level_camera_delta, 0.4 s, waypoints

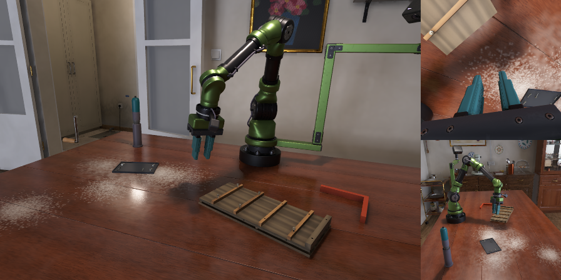R -20 256 736, -12 98 14, -92 -6 -40, 28. Camera 371, 1 27 96, 100 -3 0

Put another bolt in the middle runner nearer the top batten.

R401520558456524492500
